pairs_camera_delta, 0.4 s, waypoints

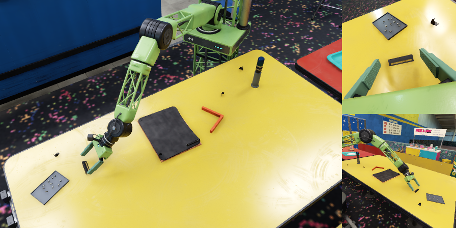R -399 230 1402, -69 69 23, -45 -65 61, 104. Base. Camera 1971, -3 -68 -73

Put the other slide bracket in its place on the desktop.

position x=-13 y=+21 z=+12 rotation rx=-0.4 ry=-0.4 rz=-0.2 grip=-25 | base forward=+0 left=+0 turn_left=+0.0
